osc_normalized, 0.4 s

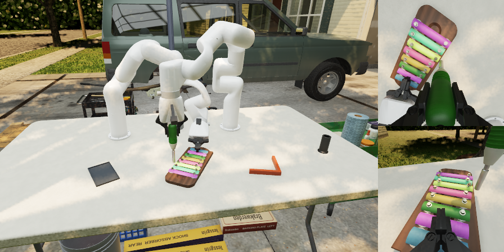R 342 67 805, 90 -27 -33, -29 -96 0, 0. L 415 -60 937, 2 2 -100, 0 -100 -2, 35. Camera 1308 -144 1360, -90 16 -41, 17 99 0

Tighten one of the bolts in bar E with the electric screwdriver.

[0.000, 0.000, 0.000, 0.000, 0.000, 0.000, 1.00, 0.014, 0.013, -0.007, -0.007, 0.001, -0.001, 1.00]
